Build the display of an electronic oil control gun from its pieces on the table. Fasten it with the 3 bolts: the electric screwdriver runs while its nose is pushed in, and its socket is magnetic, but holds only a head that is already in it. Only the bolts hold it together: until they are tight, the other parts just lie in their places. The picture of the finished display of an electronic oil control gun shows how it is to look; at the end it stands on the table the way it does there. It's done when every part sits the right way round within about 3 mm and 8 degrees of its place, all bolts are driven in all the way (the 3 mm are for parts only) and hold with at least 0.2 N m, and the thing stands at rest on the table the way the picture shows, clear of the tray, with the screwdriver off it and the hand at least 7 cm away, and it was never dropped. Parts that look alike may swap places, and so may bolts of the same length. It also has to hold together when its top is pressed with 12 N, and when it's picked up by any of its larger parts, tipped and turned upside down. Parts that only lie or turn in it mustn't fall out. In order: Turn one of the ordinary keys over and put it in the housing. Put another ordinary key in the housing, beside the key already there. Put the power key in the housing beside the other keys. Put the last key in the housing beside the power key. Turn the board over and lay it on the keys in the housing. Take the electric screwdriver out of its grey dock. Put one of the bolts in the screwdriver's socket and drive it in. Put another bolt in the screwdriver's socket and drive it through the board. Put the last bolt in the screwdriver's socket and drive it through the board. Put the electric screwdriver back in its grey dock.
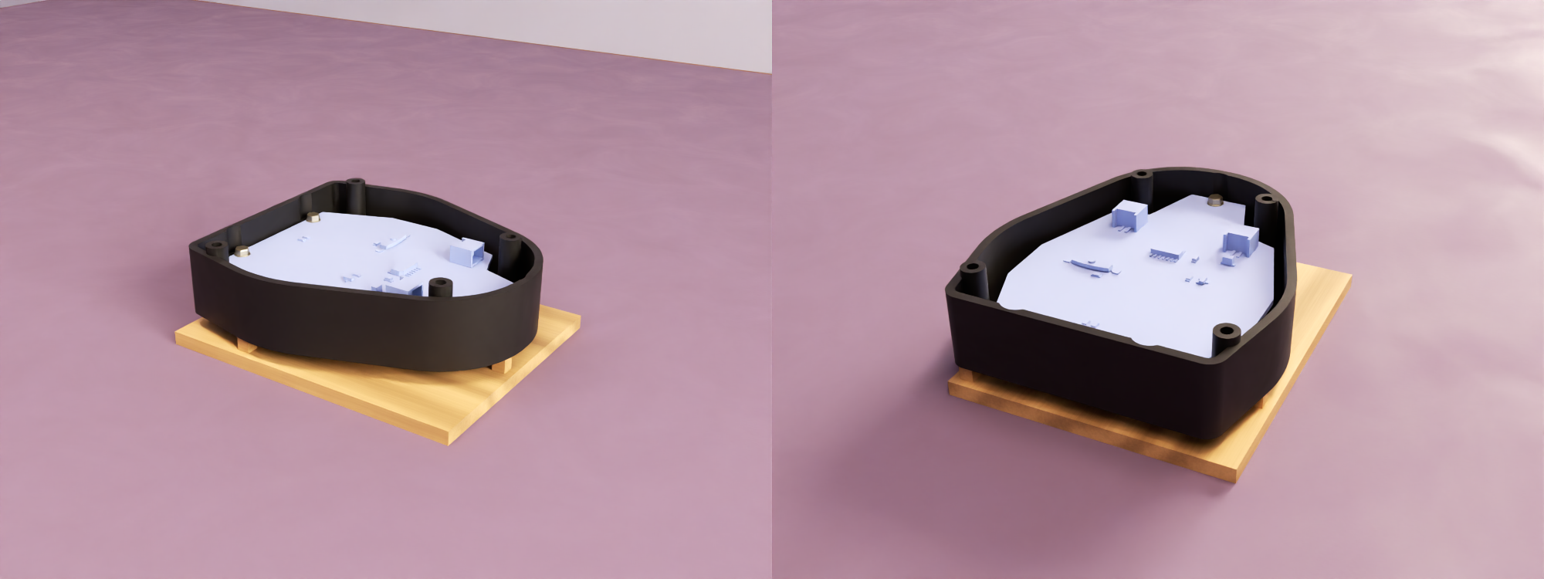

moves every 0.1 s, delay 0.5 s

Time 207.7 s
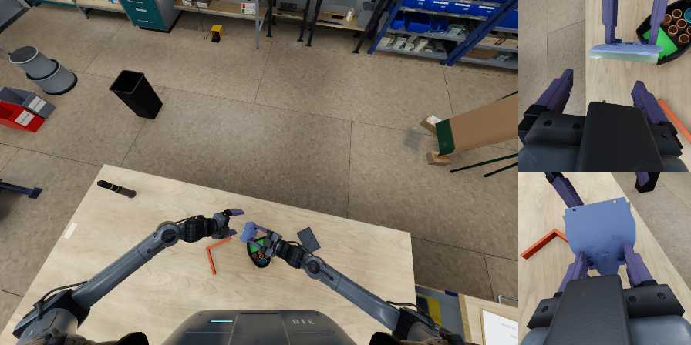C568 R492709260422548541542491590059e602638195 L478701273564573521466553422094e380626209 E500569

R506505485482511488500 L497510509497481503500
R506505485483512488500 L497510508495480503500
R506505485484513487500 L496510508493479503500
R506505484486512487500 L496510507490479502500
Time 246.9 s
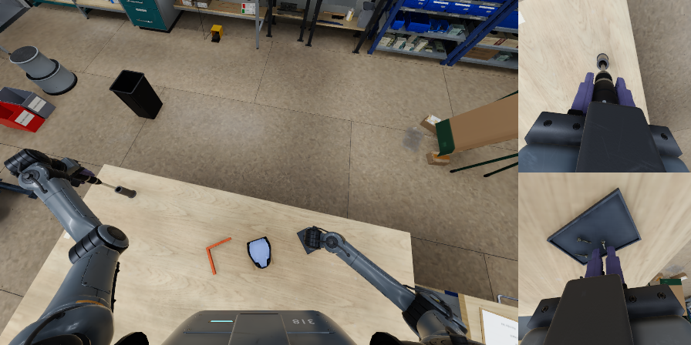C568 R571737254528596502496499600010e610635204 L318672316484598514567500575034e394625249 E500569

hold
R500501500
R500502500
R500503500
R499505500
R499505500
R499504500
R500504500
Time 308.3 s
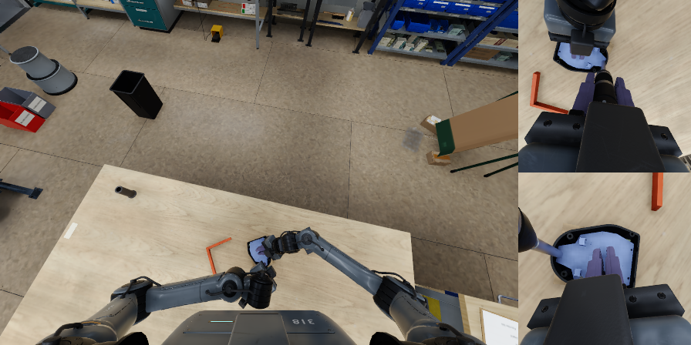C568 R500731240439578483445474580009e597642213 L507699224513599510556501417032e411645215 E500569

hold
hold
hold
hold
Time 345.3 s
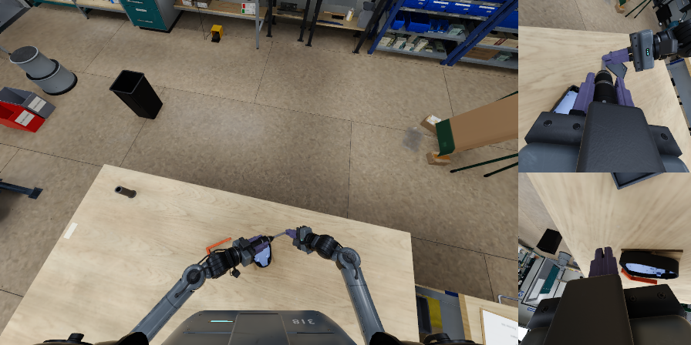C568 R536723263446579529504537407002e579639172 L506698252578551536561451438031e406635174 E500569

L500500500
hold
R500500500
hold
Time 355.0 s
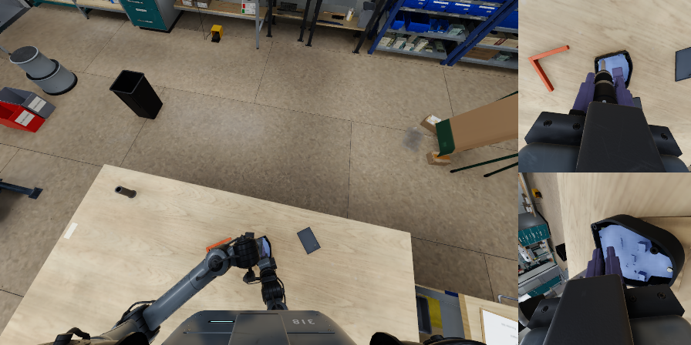C568 R503727246482570569525571434009e561633158 L492691251502599512600499493031e417646196 E500569

R501502500 L500500500
L500500500
hold
hold
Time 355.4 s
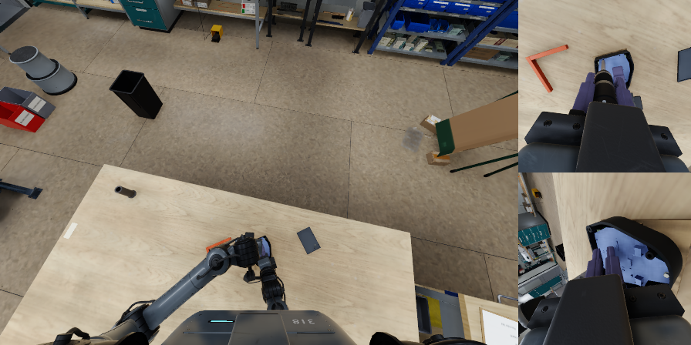C568 R502730246482570569524572435009e560634159 L492693251502599512600499493031e417646196 E500569

hold
hold
hold
hold
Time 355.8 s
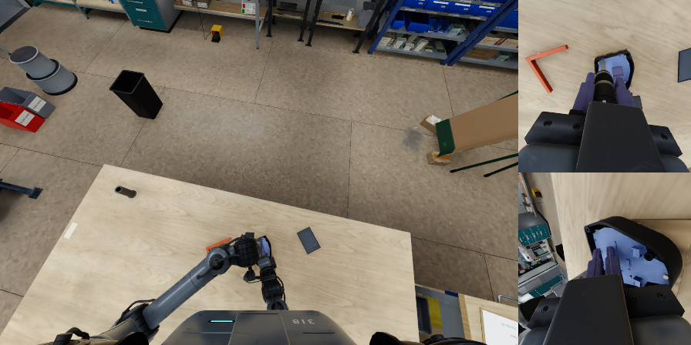C568 R502730246482570569524572435009e560634160 L492694251502599512600499493031e416646197 E500569

hold
hold
hold
hold
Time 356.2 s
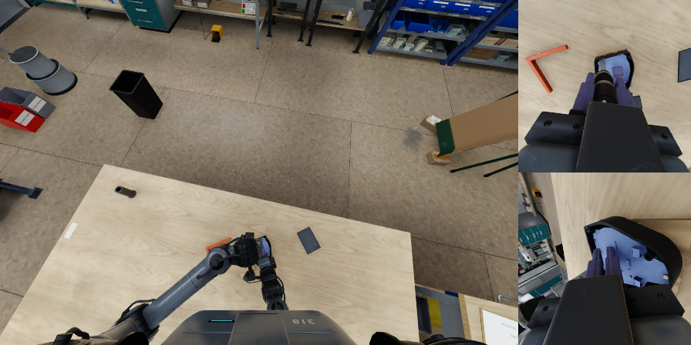C568 R502730246482570569524572435009e560634160 L492694251502599512600499493031e416646197 E500569

hold
hold
L500499500
L500498500
hold
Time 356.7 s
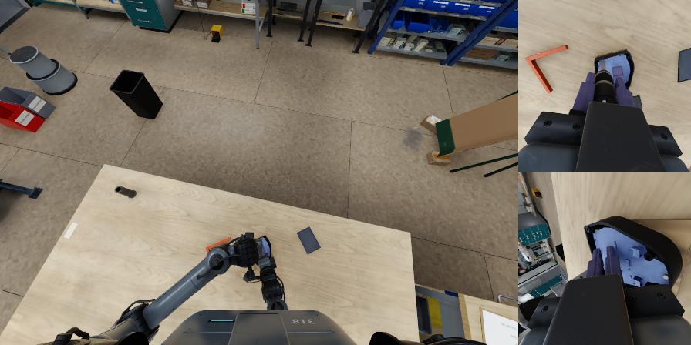C568 R502730246482570569524572435009e560634160 L492694251502599512600499493031e416646197 E500569

L500498501
L500499501
L500501501
hold
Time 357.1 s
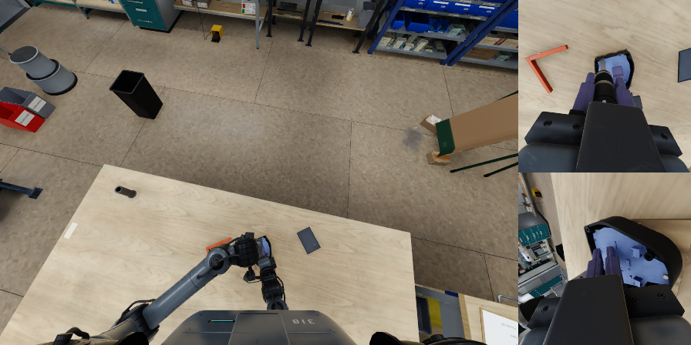C568 R502730246482570569524572435009e560634160 L492694251502599512600499493031e416646197 E500569

hold
hold
hold
hold
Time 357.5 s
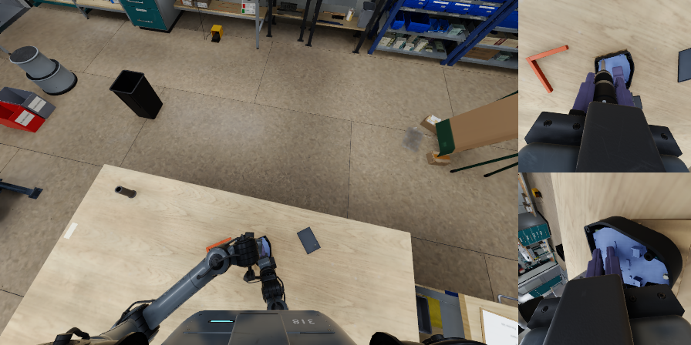C568 R502730246482570569524572435009e560634160 L492694251502599512600499493031e417646196 E500569

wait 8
L500500500
L501502500
L500503500
L500503500
L500504500
L500504500
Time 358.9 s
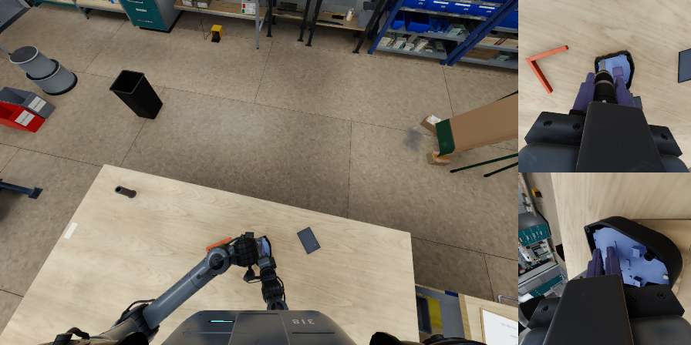C568 R502730246482570569524572435009e560634160 L492694251502599512600499493031e417646197 E500569

L500503500
R500500500 L500499500
L500498500
hold
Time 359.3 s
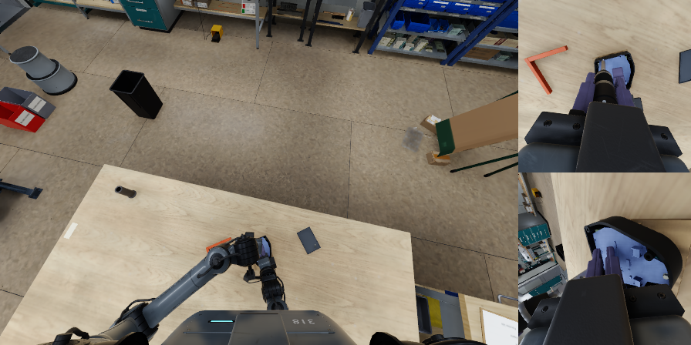C568 R502730246482570569524572435009e560634160 L492695251502599512600499493031e416646197 E500569

hold
hold
hold
hold
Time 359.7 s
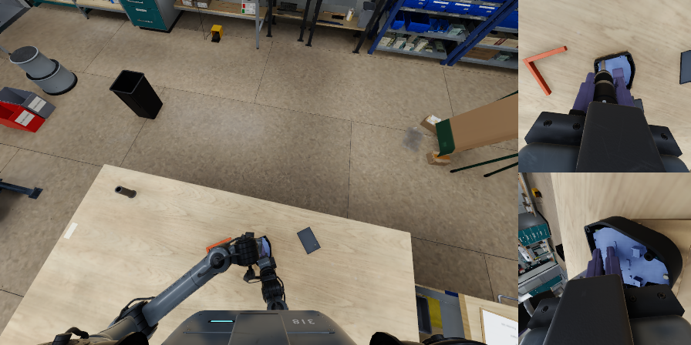C568 R502730246482570569524572435009e560634160 L492696252502599512600499493031e416646198 E500569

hold
hold
hold
hold
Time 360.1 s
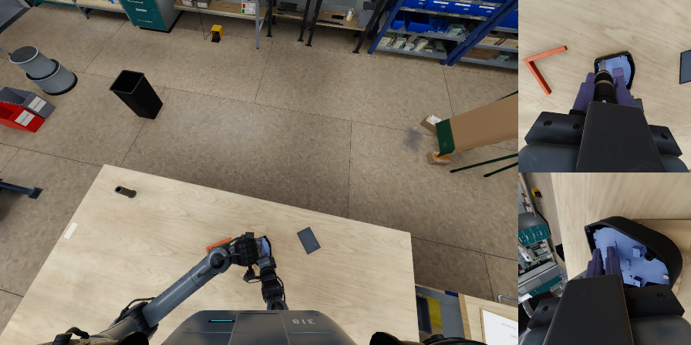C568 R502730246482570569524572435009e560634160 L492696251502599512600499493031e416646198 E500569

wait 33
L500500500
R500501500 L500501500
L500502500
R500502500 L500503500
R500503500 L500504500
L500505500
R500504500
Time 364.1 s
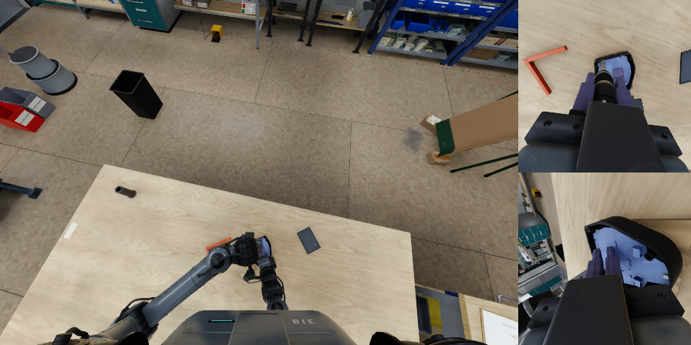C568 R502730246482570569524572435009e560634160 L492697251502599512600499493031e416646198 E500569

L500504500500500500500
hold
hold
hold
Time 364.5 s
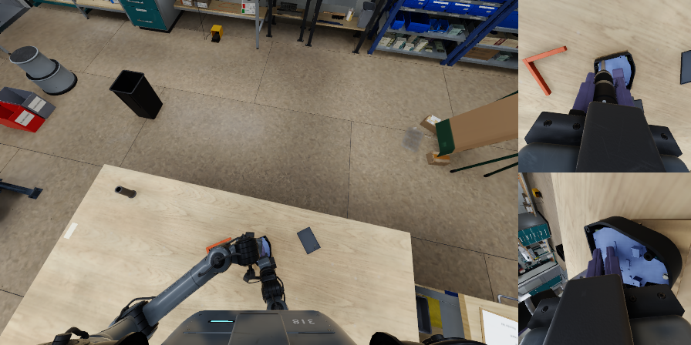C568 R502730246482569570524572435008e560634160 L492697252502599511600499493031e416646198 E500569

hold
L499504500
hold
hold
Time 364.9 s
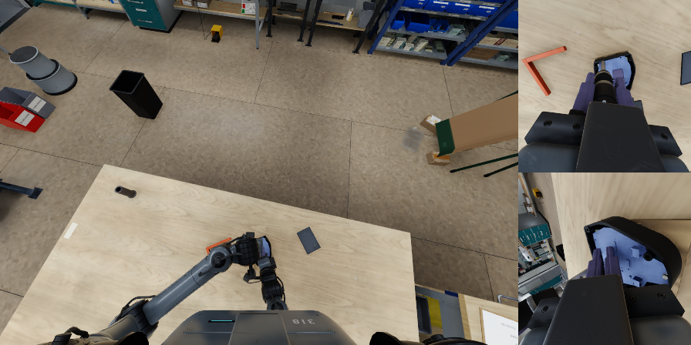C568 R502730246482569570524572435008e560634160 L492698252501599512600500493031e415646199 E500569

hold
hold
hold
hold
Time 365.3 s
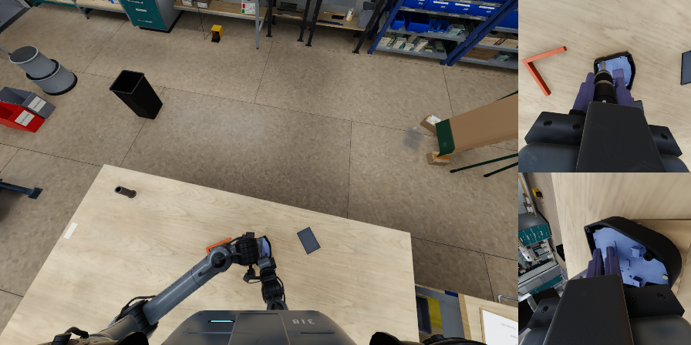C568 R502730246482569570524572435007e560634160 L492698252501599511600499493031e415646199 E500569

L499504499
hold
hold
hold
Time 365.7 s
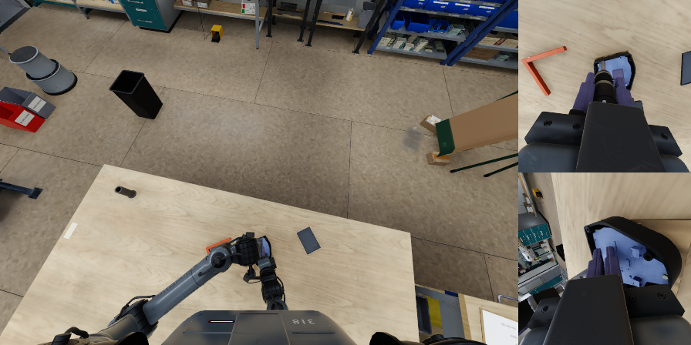C568 R502730246482569570524572435008e560634160 L492698252501599512600499493031e415646199 E500569

hold
hold
hold
L499504500
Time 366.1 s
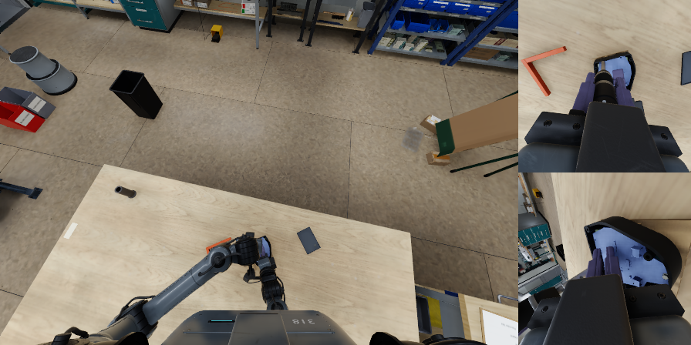C568 R502730246482569570524572435008e560634160 L492698252502599512600499493031e415646199 E500569

hold
hold
hold
L499504499
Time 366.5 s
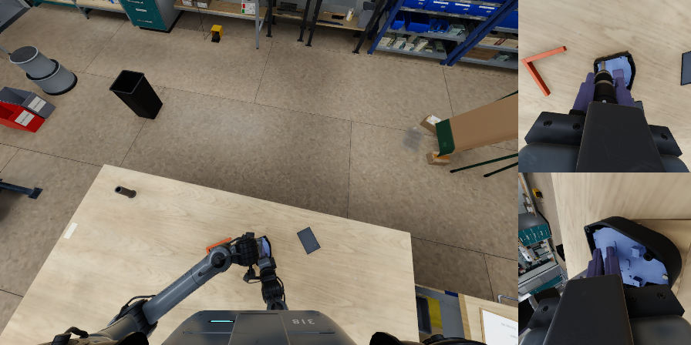C568 R502730246482569570524572435008e560634160 L492698252501599512600499493031e415646199 E500569

hold
hold
hold
hold
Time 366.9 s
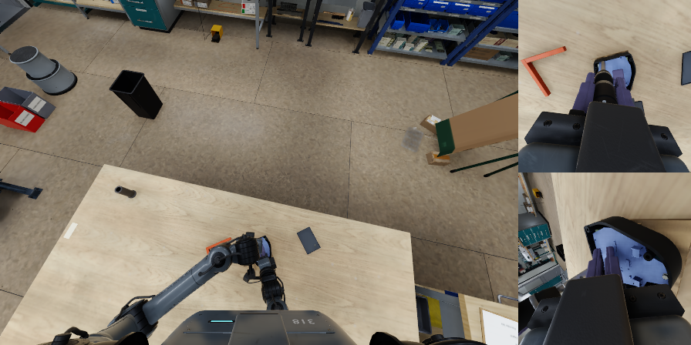C568 R502730246482569570524572435008e560634160 L492698252502599512600499493031e415646199 E500569

L499504499
L499504500
hold
hold
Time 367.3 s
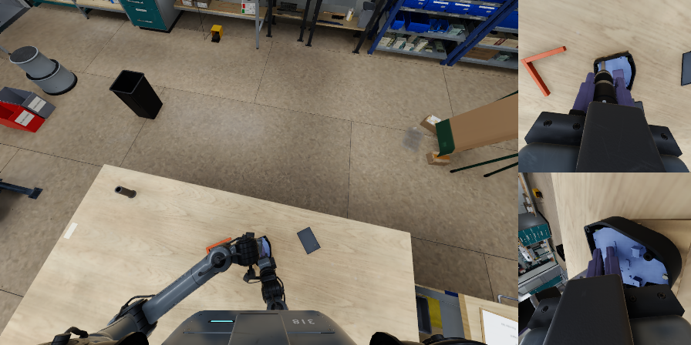C568 R502730246482569570524572435008e560634160 L492699251501599512600499493031e415646200 E500569

hold
hold
L499504500
hold
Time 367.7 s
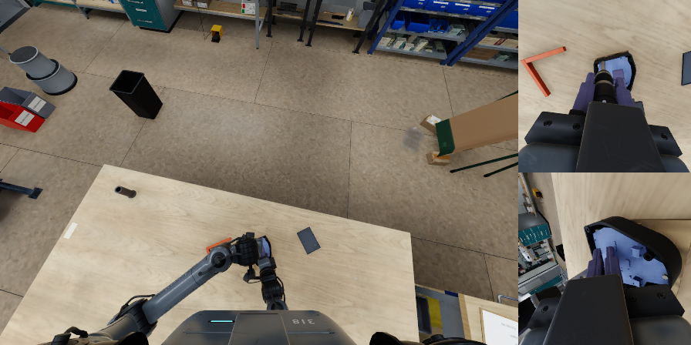C568 R502730246482569570524572435008e560634160 L492699252502599512600499493031e415646200 E500569

hold
hold
L499504499
L499504500
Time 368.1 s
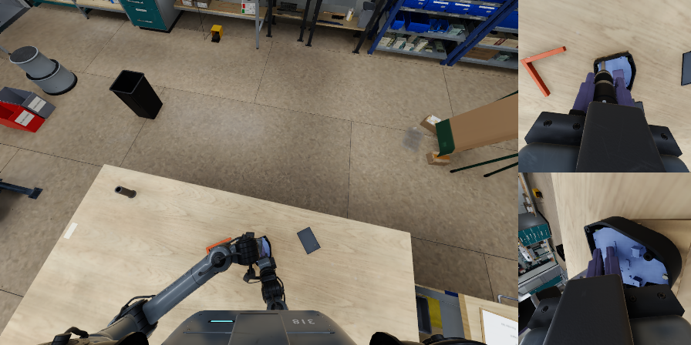C568 R502730246482569570524572435008e560634160 L492699252501599512600499493031e415646199 E500569

hold
hold
hold
hold
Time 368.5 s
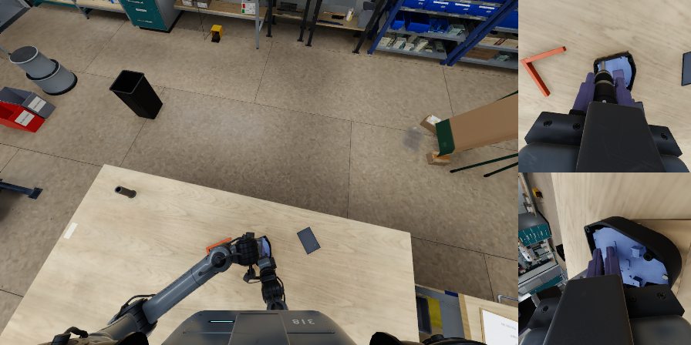C568 R502730246482569570524572435008e560634160 L492699252501599512600499493031e415646200 E500569

hold
hold
hold
hold
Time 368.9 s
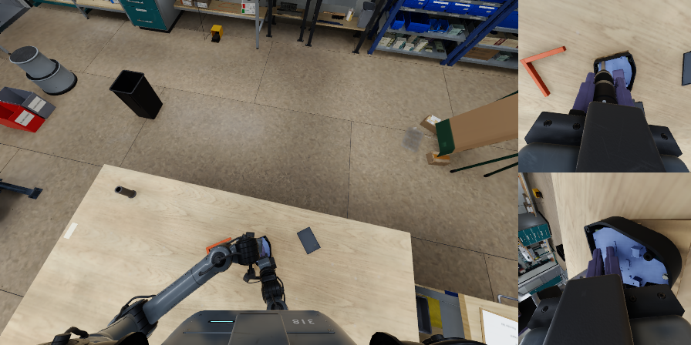C568 R502730246482569570524572435008e560634160 L492699252501599511600499493031e415646199 E500569

hold
hold
hold
hold
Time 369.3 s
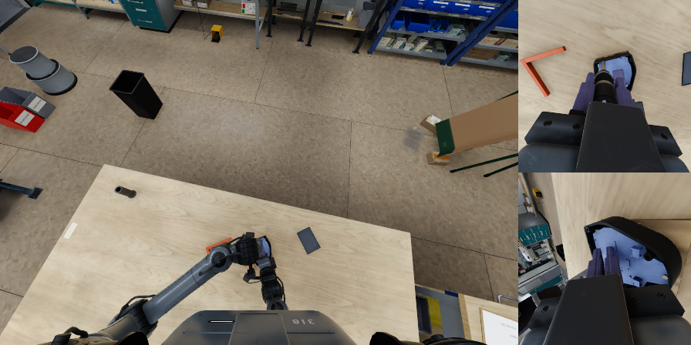C568 R502730246482569570524572435008e560634160 L492699252501599512600499493031e415646199 E500569

hold
hold
hold
hold
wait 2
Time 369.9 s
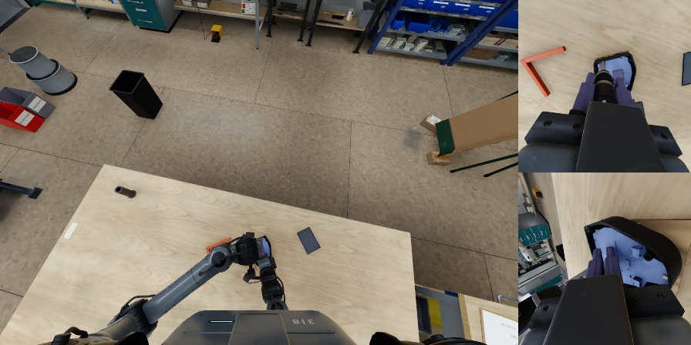C568 R502730246482569570524572435008e560634160 L492699252501599511600499493031e415646199 E500569

hold
hold
hold
hold
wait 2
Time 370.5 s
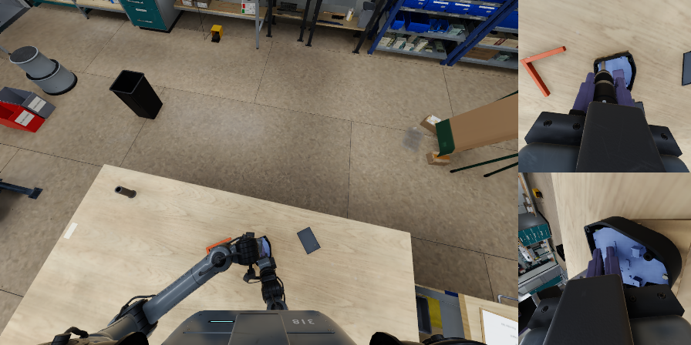C568 R502730246482569570524572435008e560634160 L492699252501599511600499493031e415646199 E500569

hold
hold
hold
hold
